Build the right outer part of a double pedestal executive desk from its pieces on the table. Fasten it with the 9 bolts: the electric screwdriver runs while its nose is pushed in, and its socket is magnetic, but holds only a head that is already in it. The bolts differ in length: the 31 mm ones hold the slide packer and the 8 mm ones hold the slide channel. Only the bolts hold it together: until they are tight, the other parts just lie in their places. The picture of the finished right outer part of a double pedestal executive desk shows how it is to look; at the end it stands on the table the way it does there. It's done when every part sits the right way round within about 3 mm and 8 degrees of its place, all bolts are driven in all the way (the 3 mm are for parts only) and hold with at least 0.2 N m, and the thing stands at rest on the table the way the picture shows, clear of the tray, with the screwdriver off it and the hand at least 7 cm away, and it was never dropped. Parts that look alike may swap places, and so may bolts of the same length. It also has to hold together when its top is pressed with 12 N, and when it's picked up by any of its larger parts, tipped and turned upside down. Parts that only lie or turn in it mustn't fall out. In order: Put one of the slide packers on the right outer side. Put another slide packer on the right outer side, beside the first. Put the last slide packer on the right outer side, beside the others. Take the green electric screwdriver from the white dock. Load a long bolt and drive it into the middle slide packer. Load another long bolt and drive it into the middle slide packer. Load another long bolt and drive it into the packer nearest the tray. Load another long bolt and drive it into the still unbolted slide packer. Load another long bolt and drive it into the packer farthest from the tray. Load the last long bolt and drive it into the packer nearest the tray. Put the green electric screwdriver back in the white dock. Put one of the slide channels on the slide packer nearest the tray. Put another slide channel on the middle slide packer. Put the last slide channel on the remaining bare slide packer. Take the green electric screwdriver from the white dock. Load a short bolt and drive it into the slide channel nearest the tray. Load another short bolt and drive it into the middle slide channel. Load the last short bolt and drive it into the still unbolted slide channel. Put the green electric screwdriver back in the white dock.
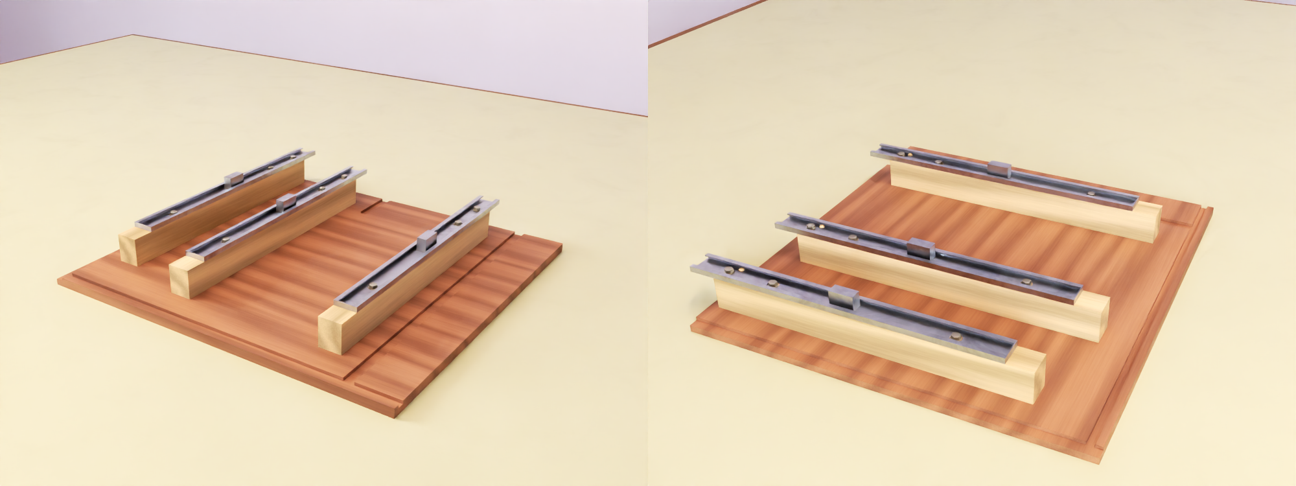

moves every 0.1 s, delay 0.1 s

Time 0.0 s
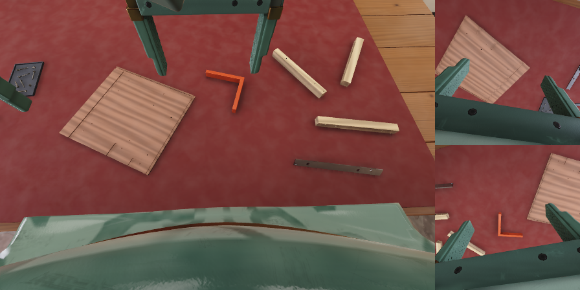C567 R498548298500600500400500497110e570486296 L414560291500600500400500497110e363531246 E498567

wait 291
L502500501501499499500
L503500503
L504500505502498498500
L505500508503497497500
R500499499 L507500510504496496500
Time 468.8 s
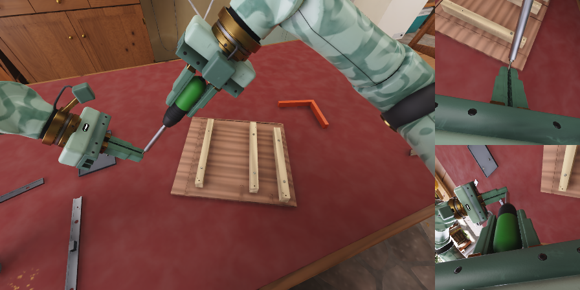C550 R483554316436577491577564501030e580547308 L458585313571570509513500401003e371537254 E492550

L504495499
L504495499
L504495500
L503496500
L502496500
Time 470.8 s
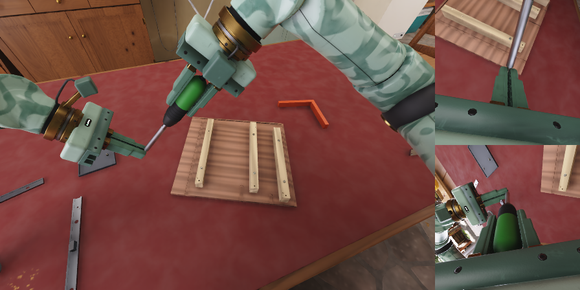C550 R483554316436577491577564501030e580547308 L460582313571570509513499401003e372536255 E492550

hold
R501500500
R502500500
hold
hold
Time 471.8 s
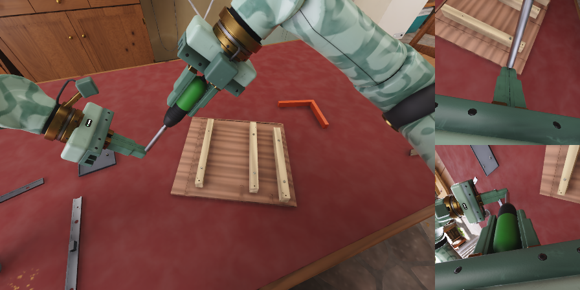C550 R484554316436577491576564511030e581547308 L460583313571570509513499401000e372536255 E492550

R500500500515482502500 L501498499500500499500
R500500500516482502500
R499500499516482503500
R498499499515482503500 L501499499
R498499499516482503500
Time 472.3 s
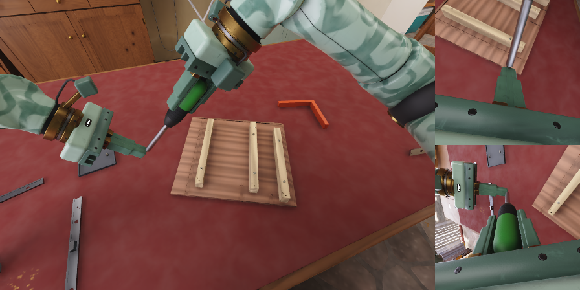C550 R484554316437577491563558552030e582544308 L460582313571570509514499401000e372536255 E492550

R500499499497503500500 L500499499500500500500
hold
hold
hold
hold
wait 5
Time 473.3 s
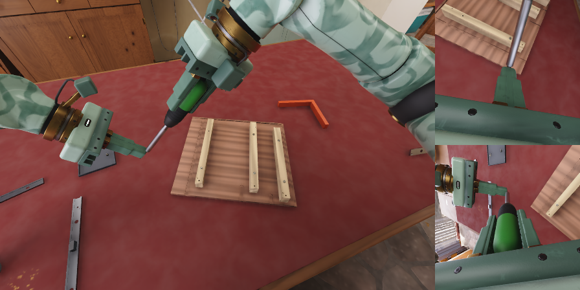C550 R484554316437577491563557553030e582544308 L460582313571570509514499401000e372536255 E492550

hold
hold
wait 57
L501500500
L502501500
L502501499
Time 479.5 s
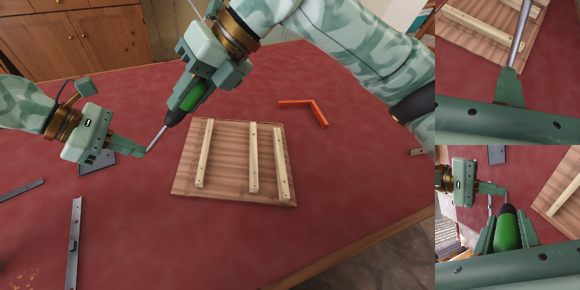C550 R484554316438578491563557553030e581544308 L460583313571570509514499401000e372536255 E492550

L502501499
hold
L501500500
hold
L501499499
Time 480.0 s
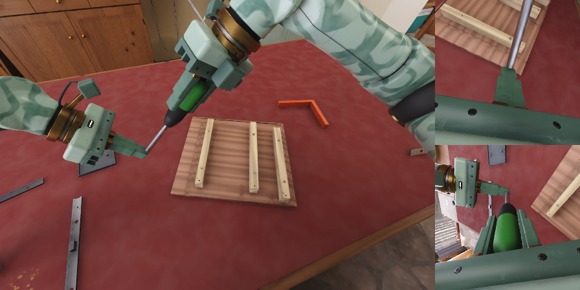C550 R484554316437577491563557553030e581544308 L461583313571570509514499401000e372536255 E492550

L501499499
hold
hold
hold
hold
hold
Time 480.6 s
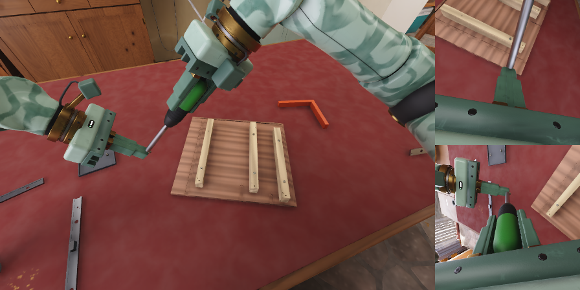C550 R484554316437577491563557553030e582544308 L461583313571570509514499401000e372536256 E492550

hold
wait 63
R501499499
hold
R503496500
R504494500
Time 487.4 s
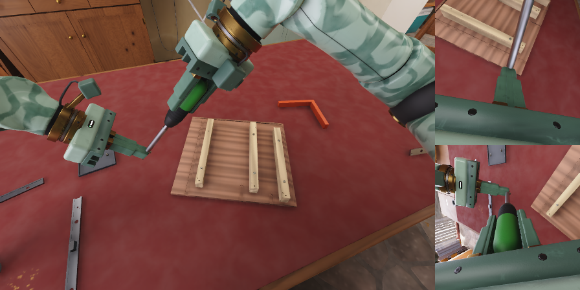C550 R484554316437577491563557553030e582544308 L461583313571570509514499401000e372536256 E492550

R506491500
R508488500 L499500500
R509487500 L495501502500500502500
R509488500 L489503505500500504500
R507491500 L482506509499500507500
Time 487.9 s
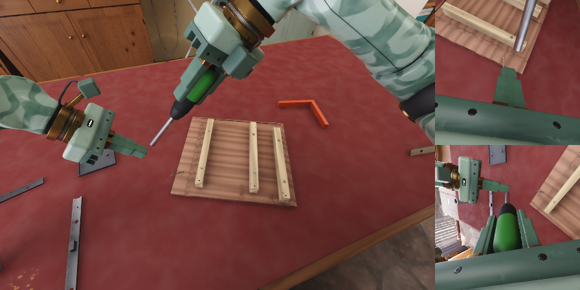C550 R488549317437577491563557553030e584541308 L459584314570571509513499401000e372536256 E492550

R504494500 L474508513498500510500
L469509516498500513500
L466510518499500514500
L465511518498500514500
L464510519498500514500
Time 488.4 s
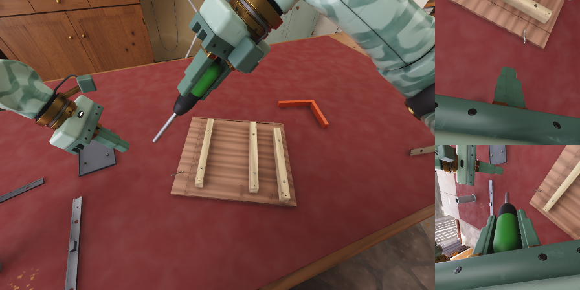C550 R489547317437577491563557553030e585540307 L444589322554584507514499401000e374533258 E492550

L465510518498500514500
L467509517499500514500
L467509517499500514500e510489512
L465509518499500514500
L466509517498500514500
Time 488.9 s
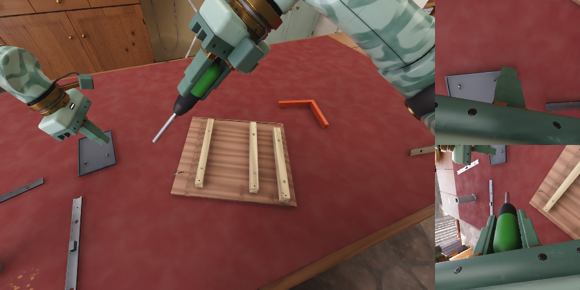C550 R489547317437577491563557553030e585540307 L425594332532595504514499401000e378529264 E492550

L467510516498499513500
L473512513499500511500
L480516510500500509500
L489518506
L495519503500500502500
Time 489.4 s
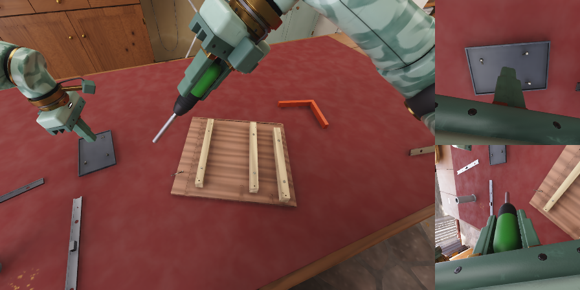C550 R489547317437577491563557553030e585540307 L411601339513599501514499401000e384528270 E492550

L499516500
L500513499
L500510499
L500507499
L500503499
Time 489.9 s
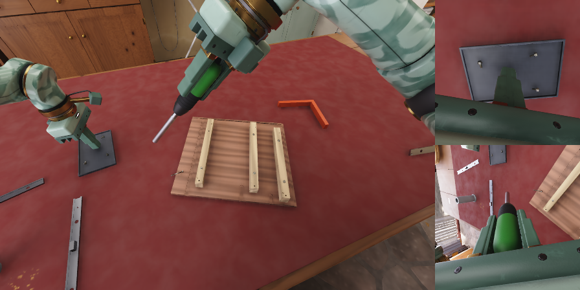C550 R489547317437577491563557553030e585540307 L410609339512599501514499401000e385532272 E492550

L500501499
L500500500
hold
hold
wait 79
R502499499
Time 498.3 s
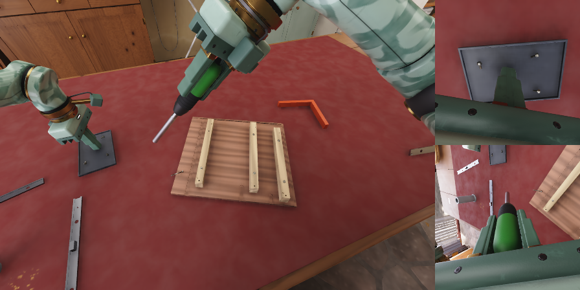C550 R489547317437577491563557553030e585540307 L410610339512599501514499401000e385533272 E492550

R506498498501500499500 L500497499
R514497497501500497500 L500493499
R530496495502499493500 L500484499
R544495493502499489500 L502477499500500500514
R555495490503499486500 L507473497500500501511
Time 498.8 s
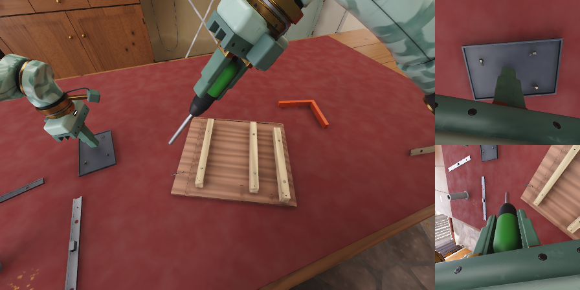C550 R498547316443582492566551554030e590538306 L410605339512599501514499401000e385532272 E492550

R560494489503499485500 L513474494500499501500
R561493488503499484500 L525480490500498502500
R560493489502499484500 L536487486499498502500
R559494490502498485500 L544495482499497502500
R560494490502498485500 L548501480499497502500
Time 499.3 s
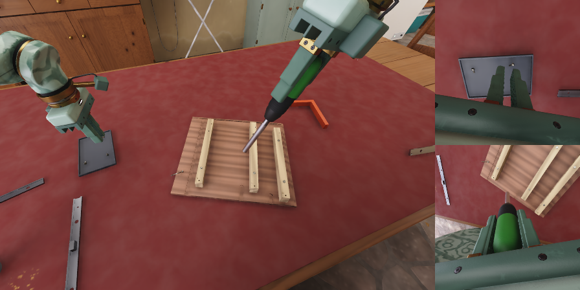C550 R529544310467594496576529558030e607526295 L423595335509600501517500401011e385525271 E492550

R561492489503499484500 L548502480499497503500e514493512
R561490490503499484500 L547501481499497503500
R555491491502499485500 L547502482500497502500
R545492493501499488500 L550504482500497502500
R529496495501499492500 L550504481499496502500
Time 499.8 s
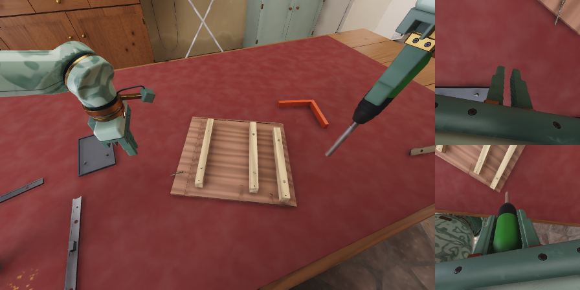C550 R560540305493600499580506560030e621518279 L449597325504600501523500403011e393522277 E492550

R516497497501500495500 L548505482499497502500
R506498498500500497500 L542508483499498502500
R501498499 L534511487500498501500
L521514491500498501500
L511515495
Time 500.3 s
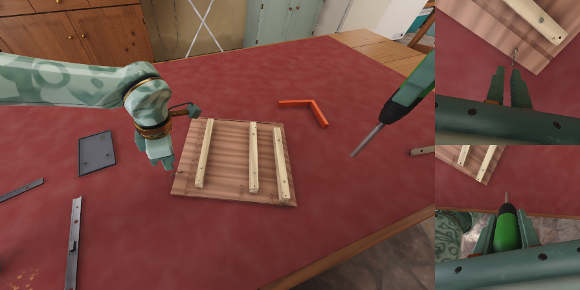C550 R566540304500600500579500561030e624516274 L469600317500600500527500404011e407523287 E492550

L504512498
L500507499
hold
hold
hold
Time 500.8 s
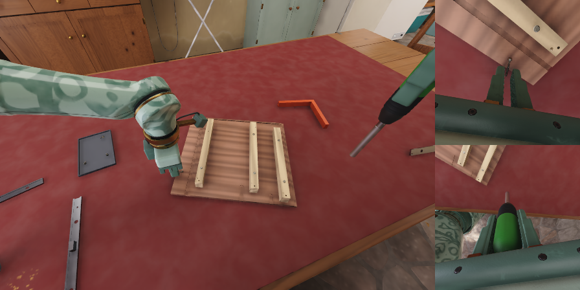C550 R566540304500600500579500561030e624516274 L472606316499600500528500404011e410526289 E492550

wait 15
L500500500
L502502500500497500500
L503504499500494500500
L503505499500494500500
L502506500500496499500
L501506500
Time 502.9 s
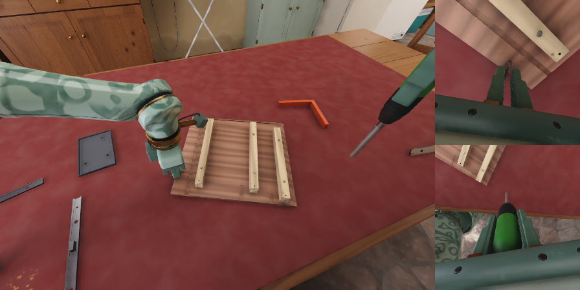C550 R566540304500600500579500561030e624516274 L473607316499600500533500406011e411528289 E492550

L500504499
hold
hold
L500500499500500500489
hold
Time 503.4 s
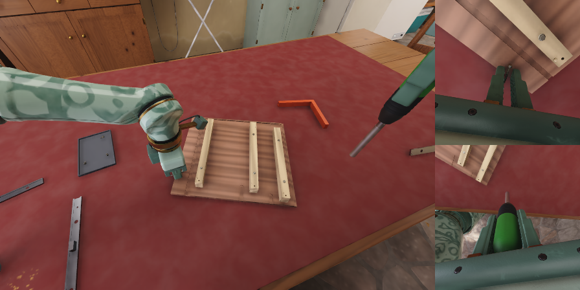C550 R566540304500600500579500561030e624516274 L473609316500600500536500407011e411529289 E492550

hold
hold
hold
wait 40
R495499500500501502500 L500499499
R487501502500504504500 L500496500
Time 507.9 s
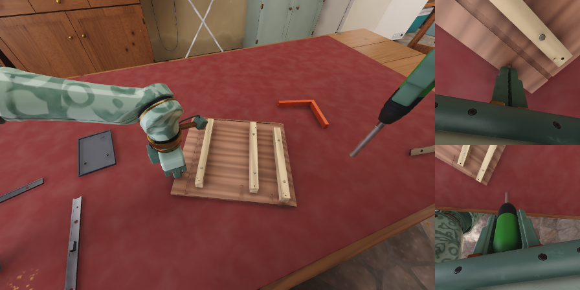C550 R566540304499600500579501561030e624516274 L473609316500600500536500407002e411529289 E492550

R474503505498507508500 L500489500
R463504508497510511500 L499482500
R454505510496513514500 L499474500500500499500
R448505511495514517500 L499469500501501497500
R446505512494515518500 L499471499502503492500
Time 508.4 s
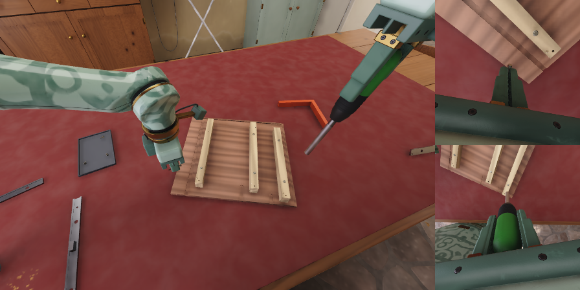C550 R548542309481598497587518546030e618521283 L473600316502600500536499407002e410525288 E492550

R444505512493516518500 L499476498502504486500
R442505512492515518500 L498483499503506480500
R444504512491514518500 L498488499505508475500
R446505512490514517500 L498489498507508473500
R450505510491512515500 L498489498507507473500
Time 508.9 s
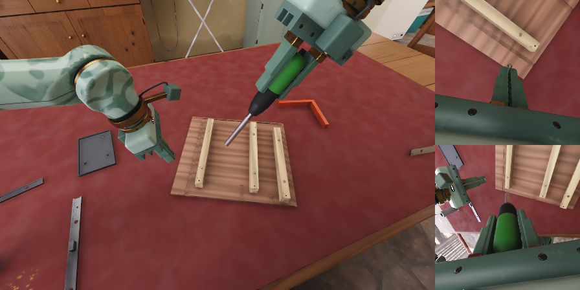C550 R518545316450586493585551517030e606533297 L473590316534594505524496403002e394527279 E492550

R458508507493509511500 L498490498507507476500
R467511504495506508500 L498491499506506480500
R477513500 L499494499504503486500
R485512499 L500497499502502491500e493506490
R491509498 L500498499
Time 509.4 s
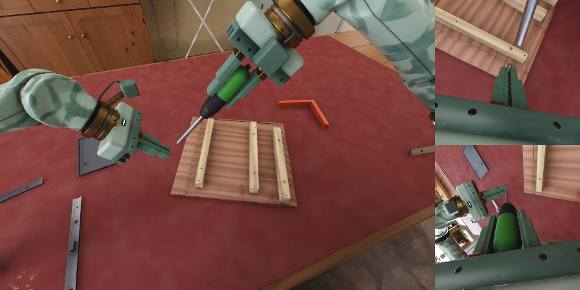C550 R501551319437577491577563501030e595544303 L472586315564576509514499401002e379540266 E492550

R495506498
hold
R500500499500500501500
R500498499
hold
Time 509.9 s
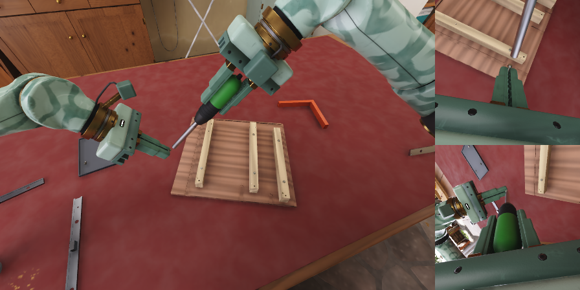C550 R498554318436577492577564501030e594546304 L472586315567574508513499401002e379540265 E492550

hold
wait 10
L501499499501500500509
L502498499
L503497499500500500500
L504496499
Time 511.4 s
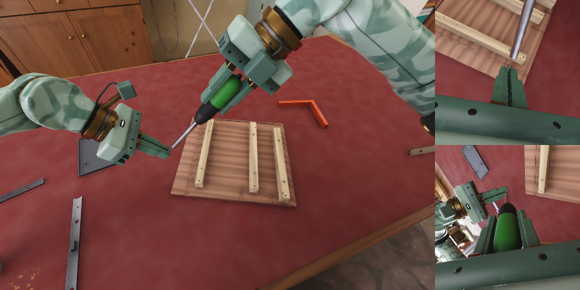C550 R498554318436577492577564501030e594546304 L472586315567574509513500401002e379540265 E492550

L504495499
L503495499
L503496499
L503496499
L503496500
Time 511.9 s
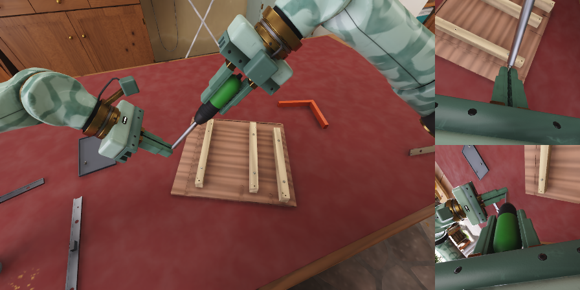C550 R498554318436577492577564501030e594546304 L474584315567574509513500401003e380539266 E492550

hold
L502497500500500499509
hold
hold
hold
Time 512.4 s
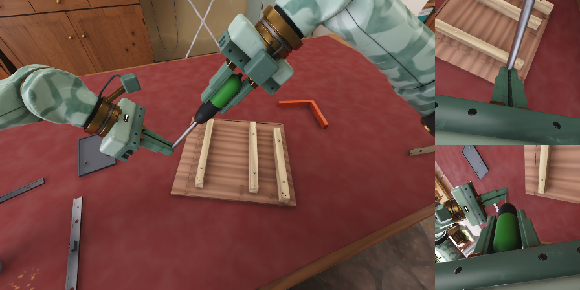C550 R498554318436577492577564501030e594546304 L475583315567574508513499401003e380539267 E492550

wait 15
L500499499500500500490
R500500500
hold
R501499501
hold
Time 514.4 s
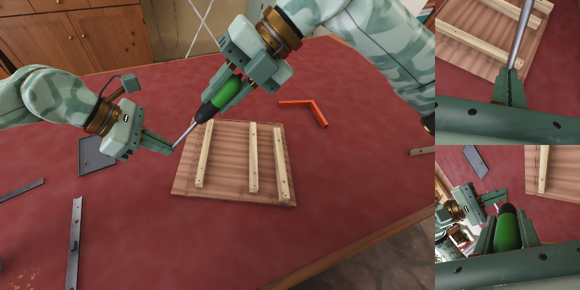C550 R498554319436576491577564501030e594546303 L475583315567574508513499401002e380539267 E492550

hold
R500500499501500500500
R500500499503498500500
R500500499506494500500
R499500499510489501500
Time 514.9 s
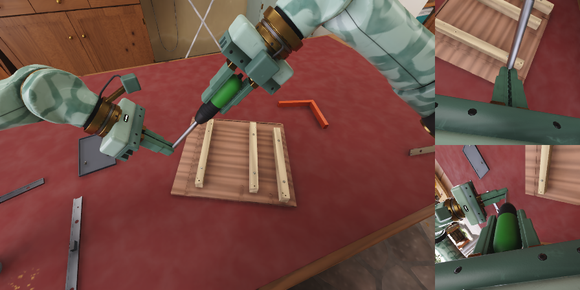C550 R498554319436576491576565505030e594546303 L475583315567574508513499401002e380539267 E492550

R500500499513486501500
R500500499515483501500
R500500499515482502500
R500500500515483501500
R499500499515484501500
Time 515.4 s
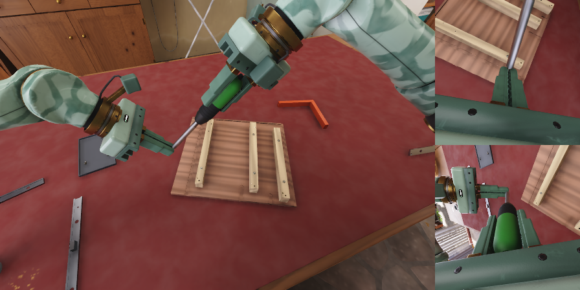C550 R498554319436576491567561542030e595545303 L475583315567574508513499401002e380539267 E492550

R499500499515483501500
R500500499515482502500
R500500500515482502500
R500500499515483501500
R499500499515483501500
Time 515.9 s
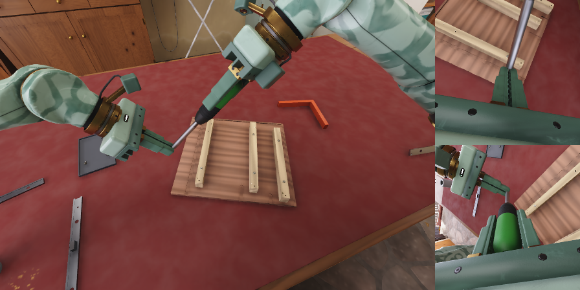C550 R498554319436576491545547576030e595544303 L475583315567574508513499401002e380539267 E492550

R500499500514485501500 L500499499
R500499500511488501500
R500499500507492500500
hold
R500500499501500500500
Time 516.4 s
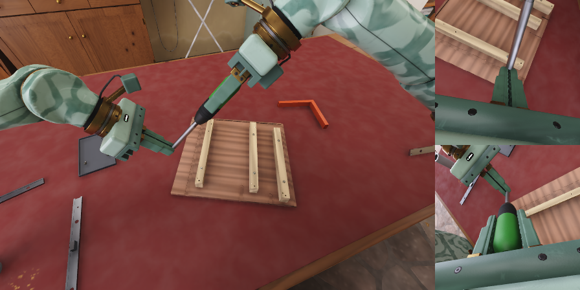C550 R498554319437577491525532591030e595543303 L475583315567574508513499401002e380539267 E492550

R500500499
hold
hold
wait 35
L501499499500500500514
hold
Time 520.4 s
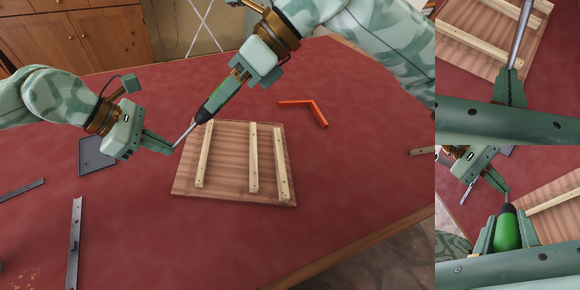C550 R498555319436577491525532591030e595543303 L475583315567574508513499401002e380539267 E492550

hold
R501497499 L498498499
L495496499
R503495500 L491490499
R506492501 L487486499500499499484
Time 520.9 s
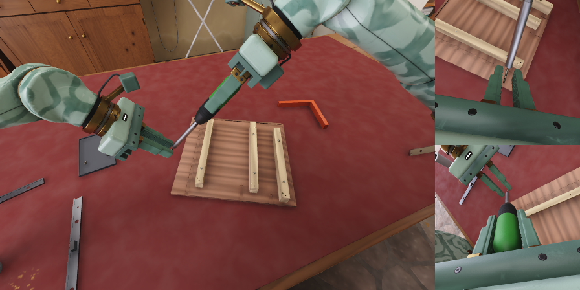C550 R498554319437577492526531591030e595543303 L474582315567574508513499401016e380539267 E492550

R507490504500501498500 L488486500497497499500
R506490508499503495500 L491489502493495499500
R502492516497507489500 L497495507488491499500
R497494524496510484500 L503502511483487499500
R493496531495513480500 L507506514480484499500
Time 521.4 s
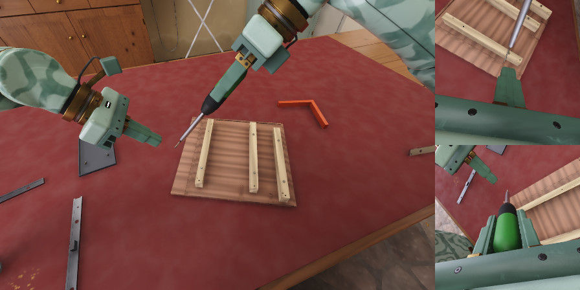C550 R500551323443582493533531589030e593536304 L469577317568573506521489403000e378537265 E492550

R492497535496516477500 L509508515478482499500
R491498535498517477500 L511510515477481499500
R491496533499517477500 L511511515477481499500
R491496530500516479500 L511510515477481500500
R492496526501514482500 L511509515478481501500
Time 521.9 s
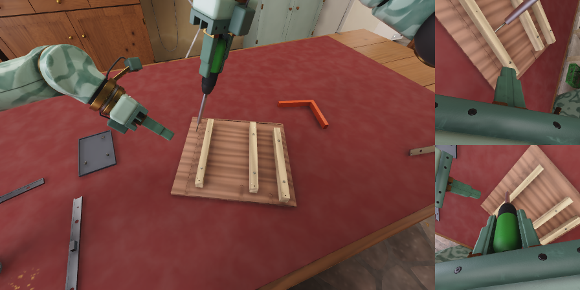C550 R497550341479598496566517573030e568516308 L474582325568573498549452427000e386539274 E492550

R495497520502511487500 L512509515478482501500
R497497513502507492500 L511508515479483501500
R499499506502503496500 L510508513481485502500
R500499501501501498500 L509507512483486502500
L507505509488490502500
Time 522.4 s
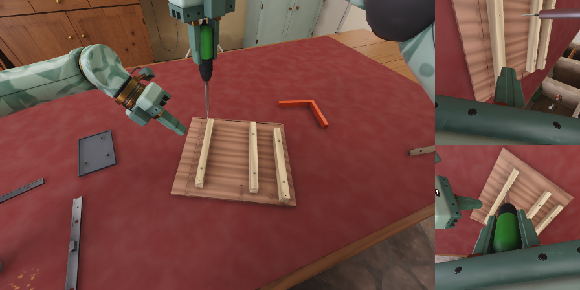C550 R494549350500600499579501561030e549509305 L480587333568572490568432471000e397540282 E492550

R500498499 L504503505493493501500
L502500502497497500500
L501499500499499500500
hold
hold
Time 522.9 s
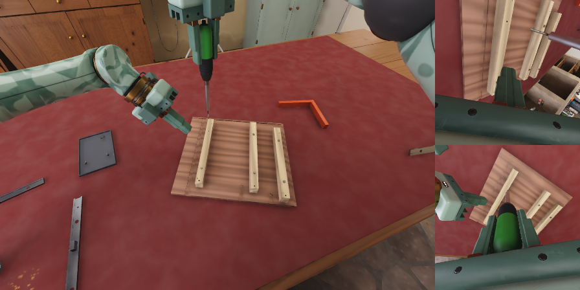C550 R494549350500600499580500561030e548509305 L482588336568572488571431488000e401541285 E492550

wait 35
R500499499 L500500499
R500501499 L500503499
R500504499 L500509499
R500510500 L500519498
R499516500 L500528498
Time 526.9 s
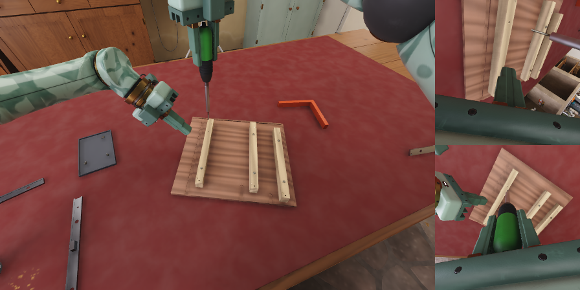C550 R494550350500600499580500561030e549510305 L482590336568572488571431488000e401542285 E492550

R499519500 L501531498e503513501
R500518500 L501529498
R501513500 L500524499
R501507500 L500517499
R500502499 L500509499
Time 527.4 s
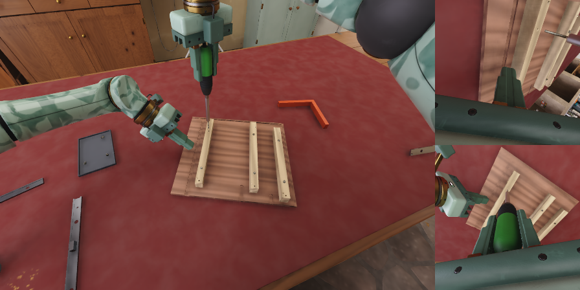C550 R494559350500600499579500561030e551515307 L482604335568572488571431488000e403549285 E492550

L500504499
hold
L500500499
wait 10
L500501499
L500502499
hold
L500503499
hold
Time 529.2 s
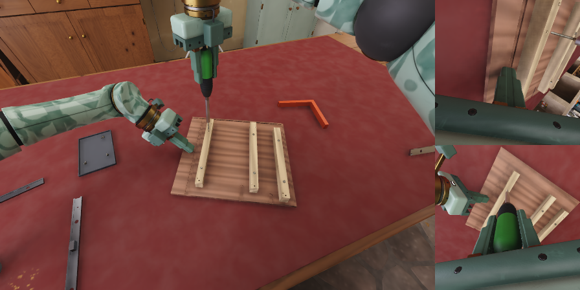C550 R494560351500600499579500561030e551516308 L482608335569572488571430488000e403551285 E492550

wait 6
Le500506499
hold
hold
hold
hold
hold
